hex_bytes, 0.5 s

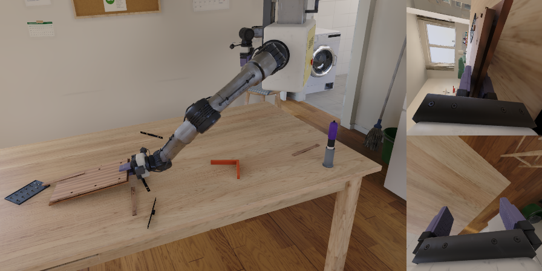R 247 454 1974, 0 100 0, 41 0 91, 94. L -373 701 1150, -97 17 -16, 17 98 2, 16. Base. Camera 763, -2 43 90, 100 4 0

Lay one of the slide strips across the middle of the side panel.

80080080080080080000080582A726800800800FE7800800800
